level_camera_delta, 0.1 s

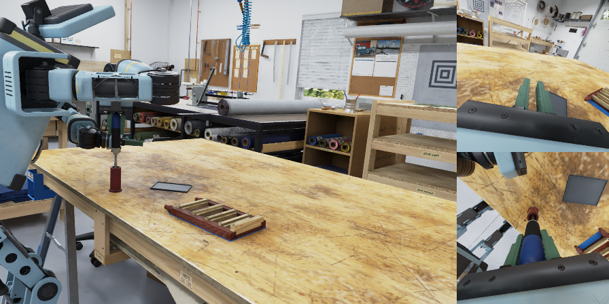R -398 219 1397, 0 100 0, 98 0 22, 32. L -350 293 1583, 97 7 22, 22 -2 -97, 14. Base. Camera 447, 1 19 98, 100 -6 0

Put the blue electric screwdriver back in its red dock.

R499522500500500500468 L500500500 B500500500
